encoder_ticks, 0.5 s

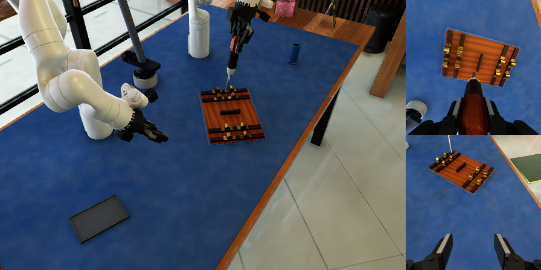R joints -63 25 -30 117 -29 59 129, 382 -372 959, 16 61 -77, 97 -25 0, 60. L joints 42 16 16 96 -18 68 106, 395 63 1035, -7 -20 -98, 82 -58 6, 30. Camera 875 -878 1617, -40 60 -70, 84 55 0
1327,2331,1703,3383,1718,2716,3511,60,2526,2231,2232,3135,1845,2823,3250,30

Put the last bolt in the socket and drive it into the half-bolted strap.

1327,2332,1704,3381,1721,2721,3510,60,2506,2178,2190,3249,1989,2780,3516,0
